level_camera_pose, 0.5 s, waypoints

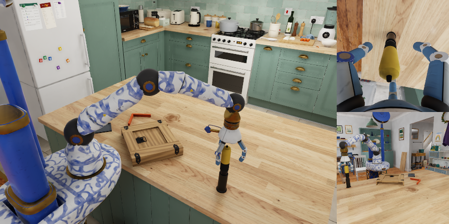R 245 679 827, 0 100 0, 74 0 67, 100, tips 0 -58 147, 50 29 147, -50 29 147. Base. Camera 868, 0 49 87, 100 0 0
R561670457500600500574500567100t500500500i500500500m500500500 B500500500

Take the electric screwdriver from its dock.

R561675457500600500574500568100
